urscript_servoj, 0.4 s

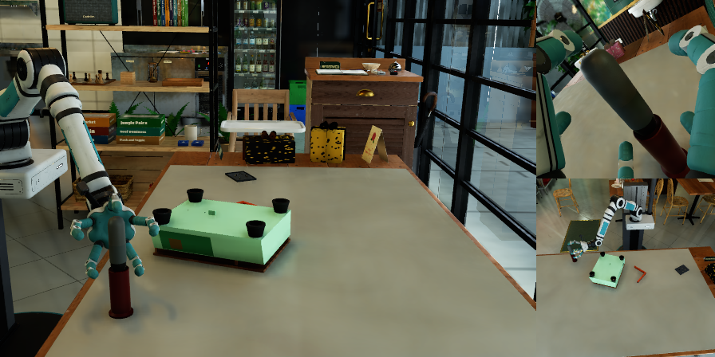R joints 45 49 92 -149 54 -22, 559 -643 144, 35 -94 -2, -6 0 -100, 129, tips 0 -72 146, 69 -22 147, 42 58 146, -43 60 147, -69 -22 147. Torso joints 534. Base. Camera 858 -1695 573, -1 96 -27, 100 1 2
servoj([0.7839, 0.8629, 1.6008, -2.6028, 0.9417, -0.3866])
rq_move(47)
set_thumb([0.000, -0.072, 0.146])
set_index([0.069, -0.022, 0.147])
set_middle([0.042, 0.058, 0.146])
set_ring([-0.043, 0.060, 0.147])
set_little([-0.069, -0.022, 0.147])
set_torso([0.534])
set_base([0.000, 0.000, 0.0000])

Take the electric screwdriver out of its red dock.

servoj([0.7882, 0.8727, 1.5788, -2.6047, 0.9288, -0.3896])
rq_move(74)
set_thumb([0.000, -0.065, 0.147])
set_index([0.056, -0.019, 0.148])
set_middle([0.035, 0.048, 0.147])
set_ring([-0.036, 0.049, 0.148])
set_little([-0.056, -0.019, 0.148])
